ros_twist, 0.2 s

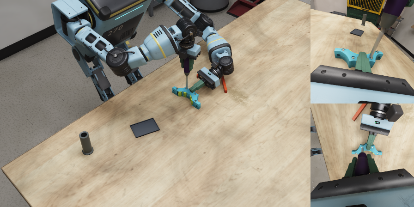R 533 21 175, 0 6 -100, 97 26 1, 29. L 564 29 46, -17 -95 -24, -98 18 -1, 0. Base. Camera 1423 -960 1251, -54 47 -70, 68 73 -4

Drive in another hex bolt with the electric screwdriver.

right_twist: {linear: {x: 0.000, y: 0.000, z: 0.000}, angular: {x: 0.00, y: 0.00, z: 0.00}}
right_gripper: {position: 0.000}
left_twist: {linear: {x: 0.000, y: 0.000, z: 0.000}, angular: {x: 0.00, y: 0.00, z: 0.00}}
left_gripper: {position: 0.000}
cmd_vel: {linear: {x: 0.000, y: 0.000}, angular: {z: 0.00}}
